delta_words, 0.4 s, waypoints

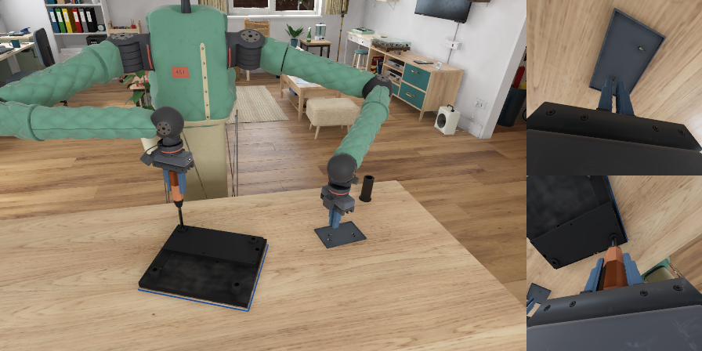R -255 554 854, 0 100 0, -93 0 36, 32. L 241 703 880, 1 100 0, 48 0 -88, 8. Base. Camera 758, 1 51 86, 100 -1 0

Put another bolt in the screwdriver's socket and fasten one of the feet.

R down 3 close 31 L right 0 open 1 B500500500
